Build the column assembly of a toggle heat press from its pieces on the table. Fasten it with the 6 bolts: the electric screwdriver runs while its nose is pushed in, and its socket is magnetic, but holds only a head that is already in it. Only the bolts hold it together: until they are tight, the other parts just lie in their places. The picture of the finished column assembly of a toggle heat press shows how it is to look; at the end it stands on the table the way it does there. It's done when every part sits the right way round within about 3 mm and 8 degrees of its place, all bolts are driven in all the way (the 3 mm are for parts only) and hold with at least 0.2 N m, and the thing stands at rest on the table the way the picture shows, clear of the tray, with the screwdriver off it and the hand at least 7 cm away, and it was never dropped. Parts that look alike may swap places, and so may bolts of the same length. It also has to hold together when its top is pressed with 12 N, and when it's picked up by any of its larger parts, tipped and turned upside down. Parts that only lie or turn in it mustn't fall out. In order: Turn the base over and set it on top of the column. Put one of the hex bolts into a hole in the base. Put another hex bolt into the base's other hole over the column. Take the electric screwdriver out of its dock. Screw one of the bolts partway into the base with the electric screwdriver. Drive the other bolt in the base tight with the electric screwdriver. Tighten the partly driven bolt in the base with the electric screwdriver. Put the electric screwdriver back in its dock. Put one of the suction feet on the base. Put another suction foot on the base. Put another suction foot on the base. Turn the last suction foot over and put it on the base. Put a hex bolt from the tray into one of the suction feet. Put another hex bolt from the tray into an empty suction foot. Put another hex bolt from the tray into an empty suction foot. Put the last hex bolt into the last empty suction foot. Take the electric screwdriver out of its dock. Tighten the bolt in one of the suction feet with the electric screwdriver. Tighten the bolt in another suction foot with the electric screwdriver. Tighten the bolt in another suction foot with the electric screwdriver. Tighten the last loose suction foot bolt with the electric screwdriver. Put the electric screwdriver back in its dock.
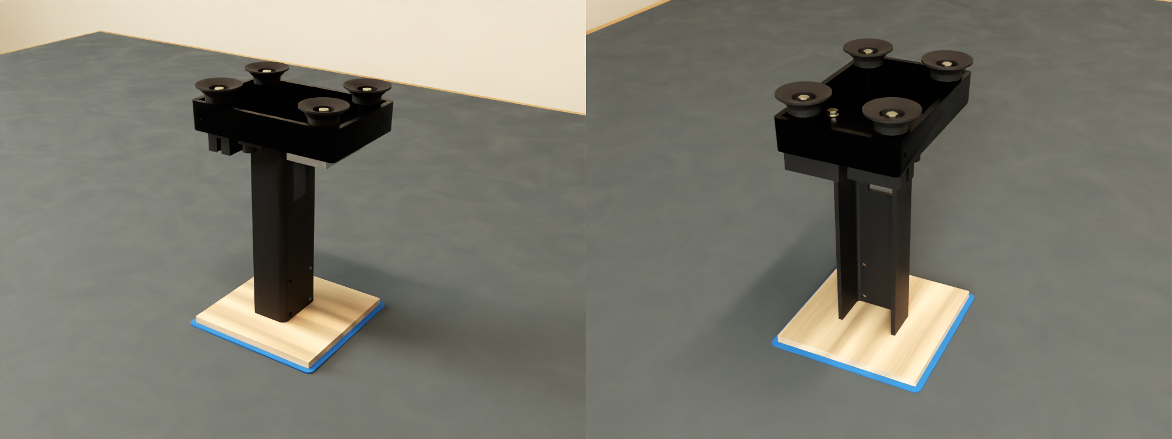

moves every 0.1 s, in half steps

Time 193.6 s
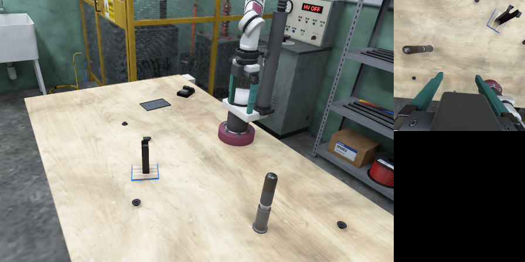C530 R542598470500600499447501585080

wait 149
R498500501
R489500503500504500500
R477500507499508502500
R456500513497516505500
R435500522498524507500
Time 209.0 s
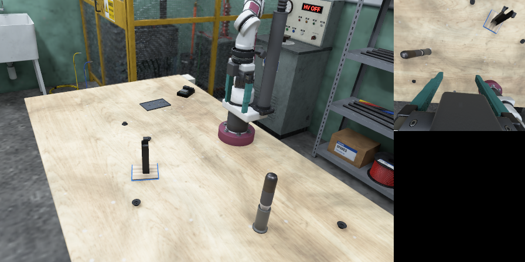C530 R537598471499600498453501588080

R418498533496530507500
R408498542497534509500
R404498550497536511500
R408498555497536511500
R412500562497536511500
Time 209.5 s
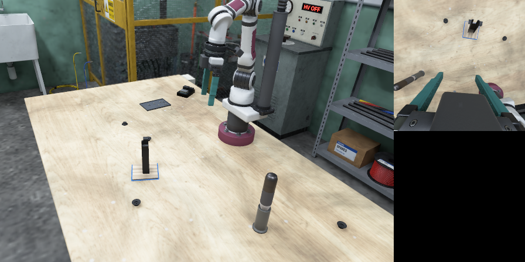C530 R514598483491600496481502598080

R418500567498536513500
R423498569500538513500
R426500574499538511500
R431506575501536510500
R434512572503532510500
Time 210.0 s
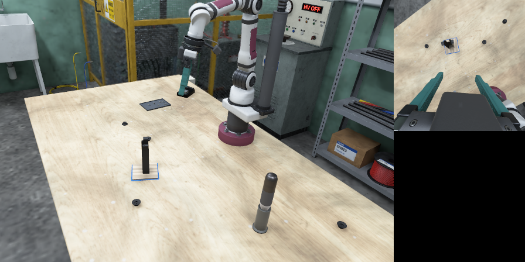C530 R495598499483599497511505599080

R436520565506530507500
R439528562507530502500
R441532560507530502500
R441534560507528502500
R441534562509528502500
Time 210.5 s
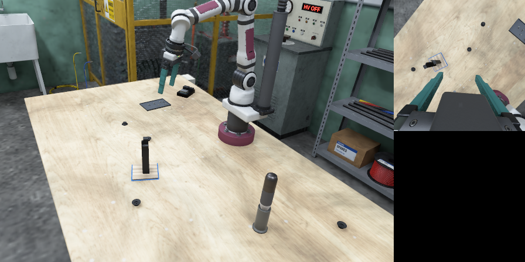C530 R477606518481598507540501592080

R445534567508528500500
R448534570506528500500
R451536573504528501500
R456536576506526500500
R459536579506526500500
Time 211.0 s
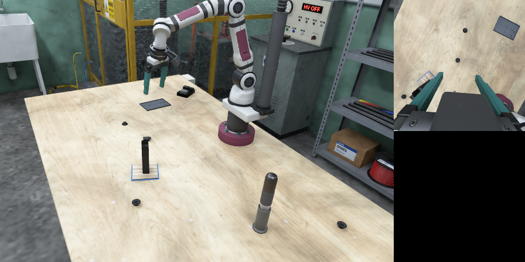C530 R464615536486598516562496579080

R463536580505528503500
R467536585505528503500
R470536588506528500500
R473536592506526500500
R478536594504526501500
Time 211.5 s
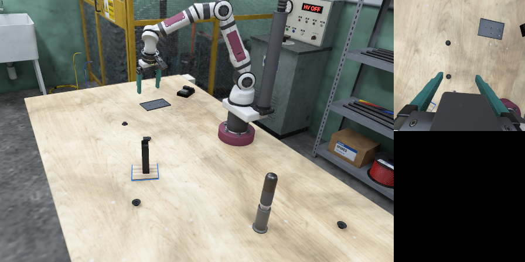C530 R456624557491597522578493563080

R483536595505528503500
R488536598505528503500
R490536599504526501500
R495534600504526501500
R499534601505528503500
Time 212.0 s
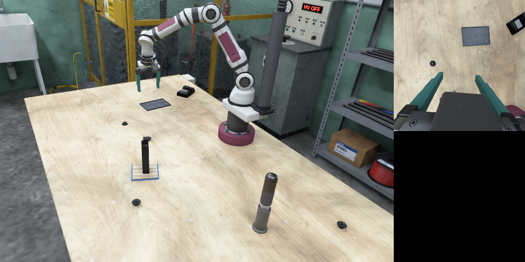C530 R453634582497597525591492542080

R505534601505528503500
R510536602505528503500
R516536602505526503500
R520536602505526503500
R527536603505528503500
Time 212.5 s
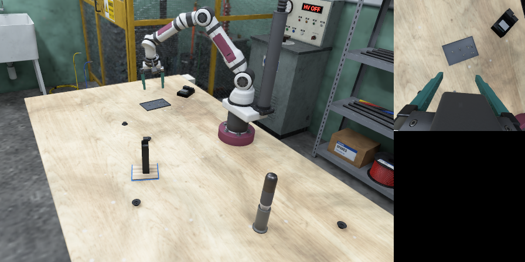C530 R456644611502596528599493515080

R531534603505528503500
R537534602505526503500
R543536600505526503500
R548536598505528503500
R553534599505528503500
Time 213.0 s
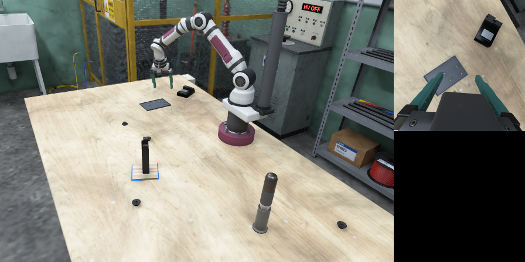C530 R465653635507595529600495492080

R557534598507528502500
R562534596507526502500
R568534592506526505500
R571534589506526505500
R567530576507524502500
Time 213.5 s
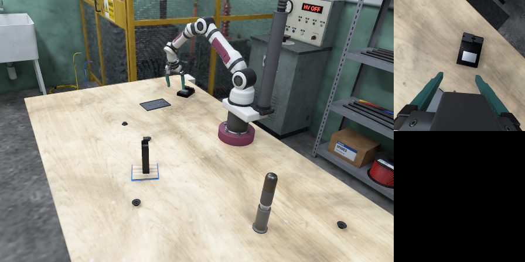C530 R483663663512595529594499465080

R558526562506520500500
R540518542504514501500
R525510526502508501500
R512504513
hold
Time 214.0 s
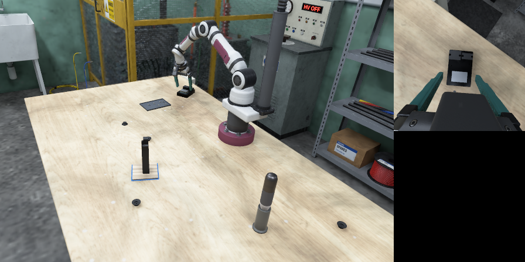C530 R493667673514594530589501455080

hold
hold
hold
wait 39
R499504496
R496512493
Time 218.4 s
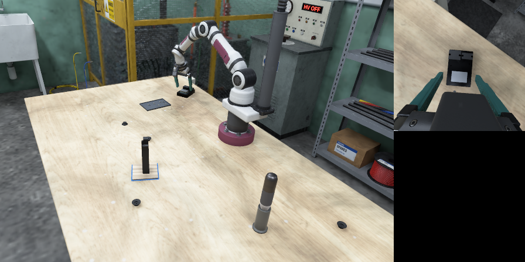C530 R493668672514594531589501455080

R495522489
R495526489
R497528490
R499530496
R499528498
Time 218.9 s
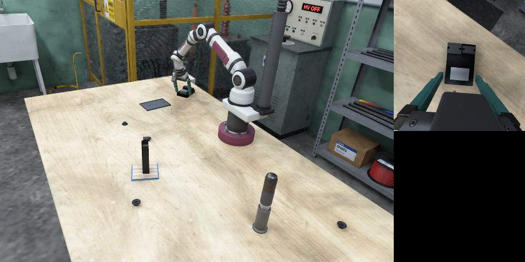C530 R492674670515594531589501455080

R500520500
R498512501
hold
hold
R500498500500500500497
hold
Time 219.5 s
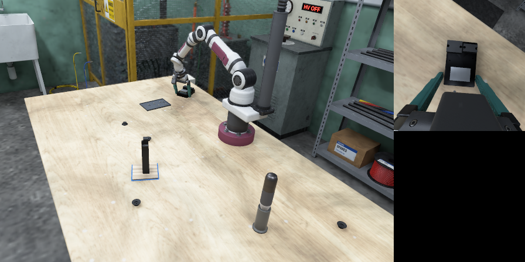C530 R492677670514594531589501455080

R500500500
R500500500500500500497
hold
R500500500500500500497
hold
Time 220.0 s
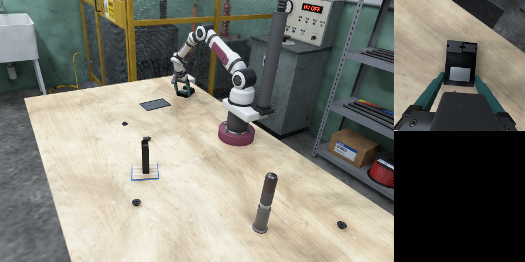C530 R492677670515594530589501455071

R500500500500500500497
hold
hold
R500500500500500500496
R500500500500500500509
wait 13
R502496501
R502490501
R503482503
R502476506502500499500
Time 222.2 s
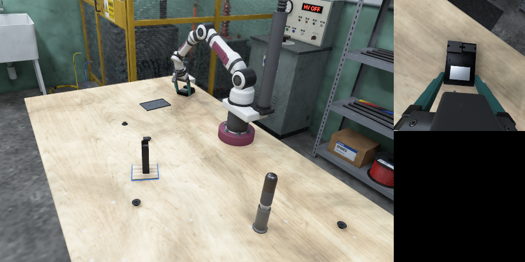C530 R492674671514594530589501455072

R502468508
R505464511
R507464517502500499500
R508464520
R511468524
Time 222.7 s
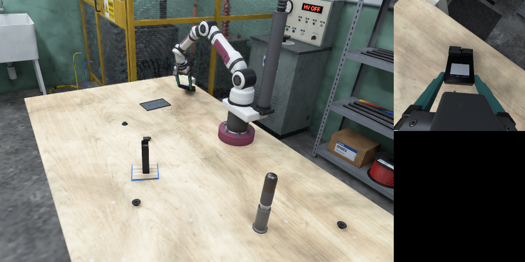C530 R494665675515594532589501455072

R512470526502500499500
R512472528
R516476531
R518480532502500499500
R518484532
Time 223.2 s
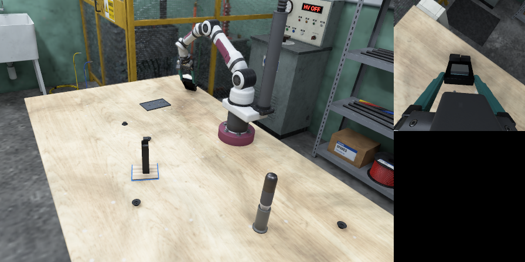C530 R498659682515593532589501455071

R517486535504500499500
R516492533
R515498529
R511502522
R508504514
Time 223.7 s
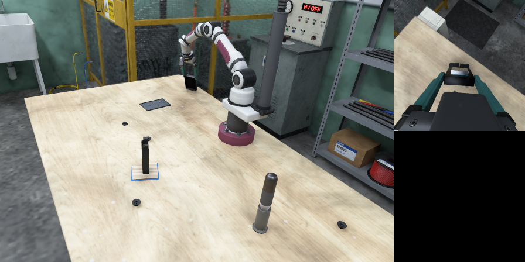C530 R501656689515593533589501455072

R505504509
hold
hold
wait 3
R499504498500500500490
hold
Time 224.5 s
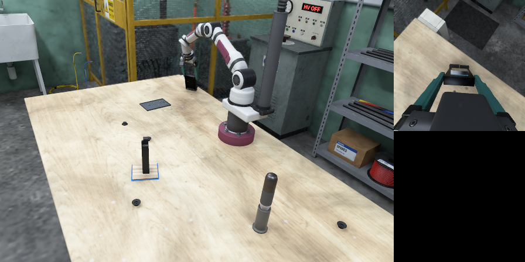C530 R502656690516593534589501455072

hold
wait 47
R500500500
R501490498
R503480495496504501500
R507476489492508507500
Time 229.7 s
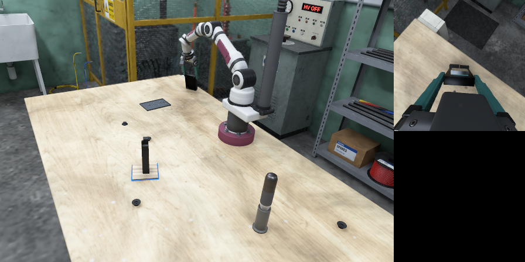C530 R502654690516593533589501454071

R514478483485514513500
R523478472475522520500
R527474465464528527500
R528480462460530535500
R526492461459528537500
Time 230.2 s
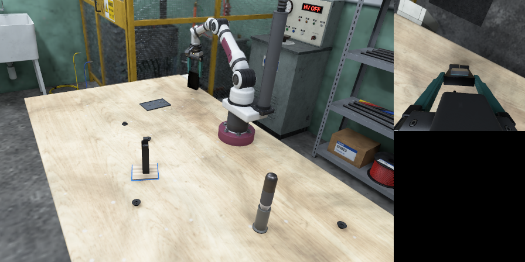C530 R508649682499600507577505437071

R522508462459526537500
R518522463457524538500
R516530464458524540500
R515532466460522539500
R513528473466520533500
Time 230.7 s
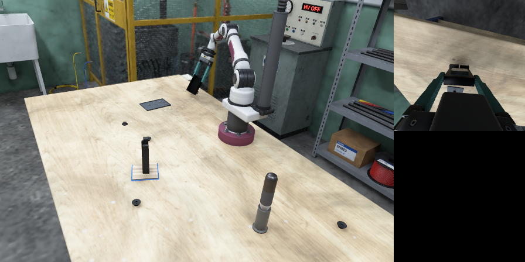C530 R513654673462589475560503420071

R511524482476516526500
R507522489486510517500
R502522493492504509500
R501518498
R500512500
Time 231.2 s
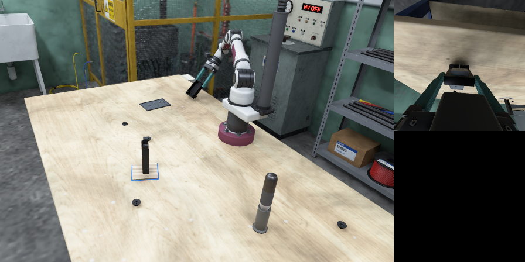C530 R515660670448579467553500415071

hold
hold
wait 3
R500500500500500500509
hold
R499502498
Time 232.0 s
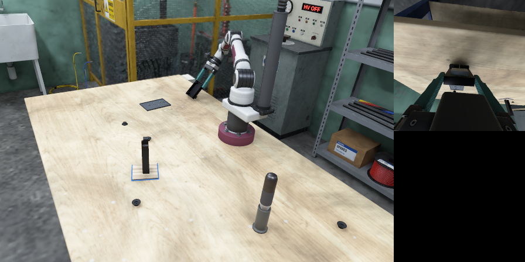C530 R515661670448579467553500415071

hold
R500502500
R502502501501500498500
R504504501505500494500
R506506505507500489500
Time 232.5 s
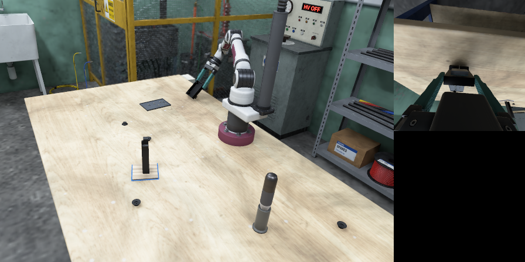C530 R515661670449580469553500415072

R509510508509500483500
R514518511514500477500
R516522510519498473500
R516524510520498469500
R515526508520498469500
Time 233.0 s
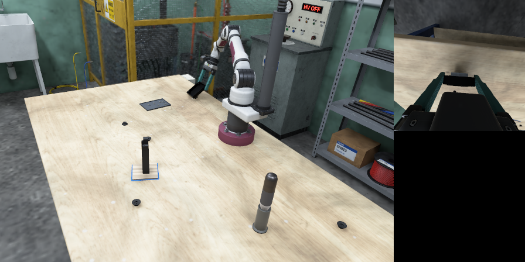C530 R519666673470593481553501415072

R513528509521498466500
R513528509521500466500
R512528507520500469500
R508526506520498471500
R506522507517498474509
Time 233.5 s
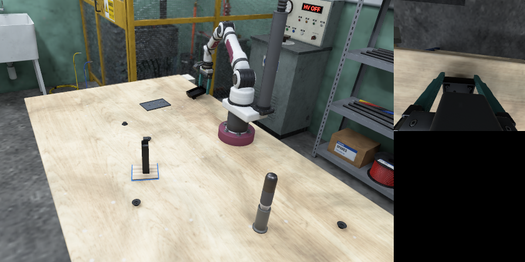C530 R522673675497600499555501416072

R504516505515498479500
R501512502511500486500
R500508500505500490500
R500504500503500495500
hold
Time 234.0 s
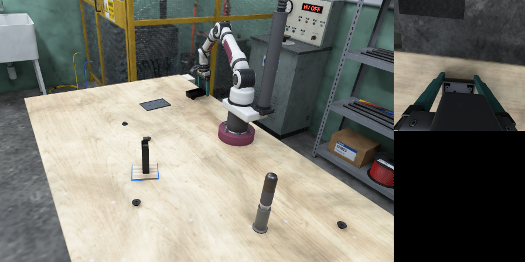C530 R523675675506600505555501416072

hold
hold
hold
R500500500500500500514
hold
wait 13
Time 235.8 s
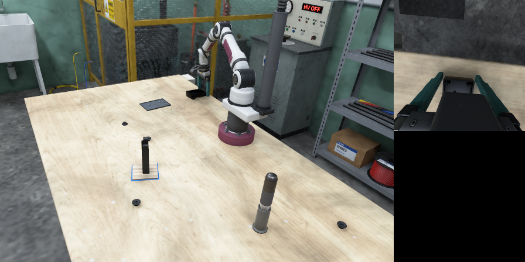C530 R523675675506600505555501416080

R500486500
R497464497501500498500
R482452489508500485500
R461452476515500468500
R453464470522500462500
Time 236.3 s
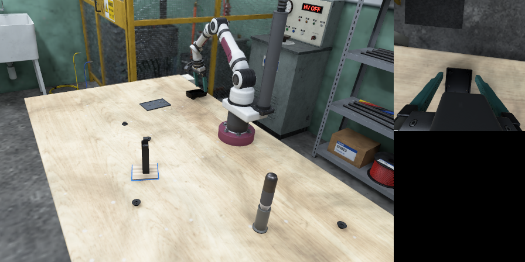C530 R517666672521597513555500416080

R456480471525500465500
R469492480520500475500
R485498492509500489500
hold
hold
hold
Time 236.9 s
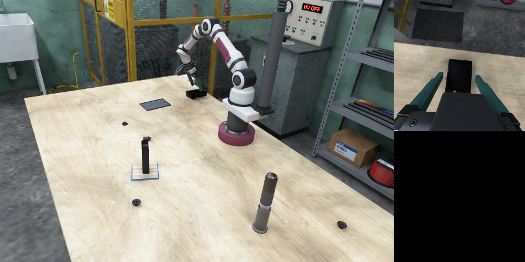C530 R512664669534591524555501417080

hold
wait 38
R500502500
R499512498
R496526495
R495534497
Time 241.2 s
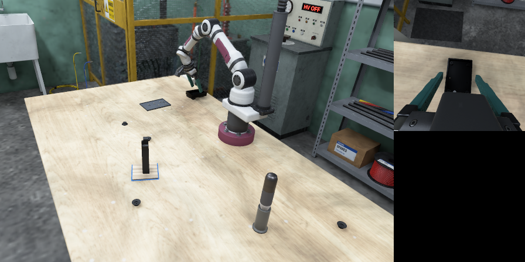C530 R512666668534591524555501416080

R498536499
R500530500
R500524500
R500514500
hold
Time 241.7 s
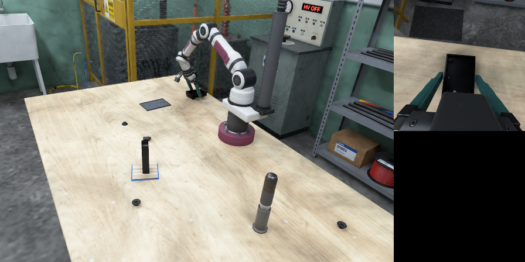C530 R511674668534591524555501416080

hold
R500500500500500500493
hold
hold
R500498500500500500493
hold
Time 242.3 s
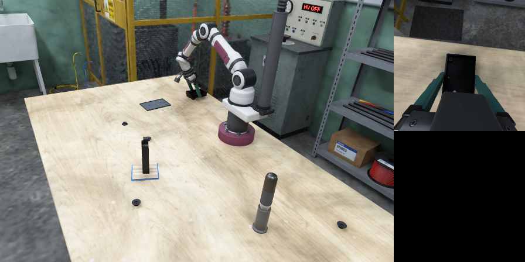C530 R511674668534591524555501416071

hold
hold
R500500500500500500493
R500500500500500500504
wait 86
R500496500
R498480501
R496464499500498500500
R483462491500492500500
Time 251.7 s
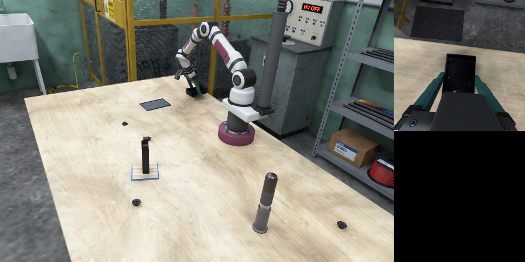C530 R511669668534591524556501417071

R466470479498486499500
R443474463496476499500
R426476447496468499500
R418474435496462501500
R414472428494460502500
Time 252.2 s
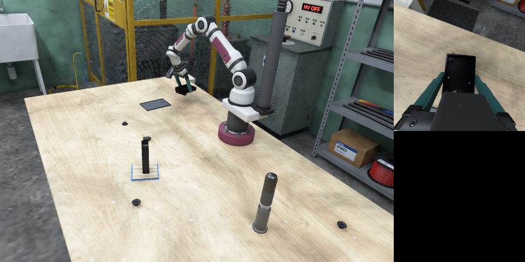C530 R493662655527591530576499435071

R416472423494458502500
R419472418496458499500
R424472414496456499500
R430472413496456501500
R435472409496458501500
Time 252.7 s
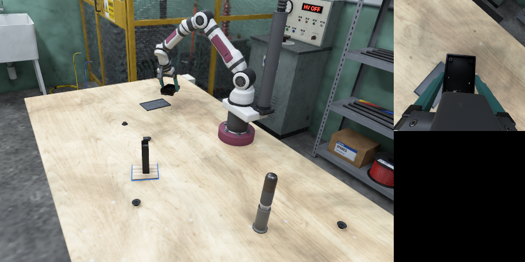C530 R473655633514592536595498470071

R440472405496458501500
R444472404496458501500
R448472403496456501500
R455472399496456499500
R461470397496458501500
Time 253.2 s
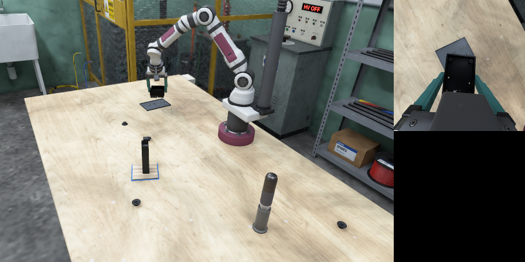C530 R460647607499593537600498509071

R466470395496458501500
R472470394498456501500
R479472396498456501500
R485472396499456502500
R489470395497458503500
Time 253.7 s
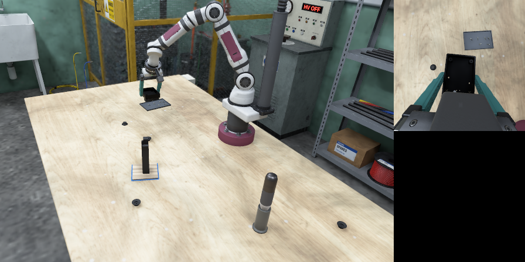C530 R454639579483593534589500546071

R495470393498458501500
R502472395498458501500
R506472396499456502500
R511474397497456503500
R513478396499456502500
